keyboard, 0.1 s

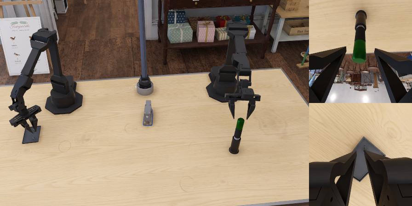R -608 1101 1096, 15 98 -13, -63 0 -78, 15. L 383 952 1030, -3 87 -49, 100 0 -6, 56. Camera 1152, 0 64 76, 100 0 0

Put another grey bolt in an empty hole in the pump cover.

R> a4 f1 s1 e2
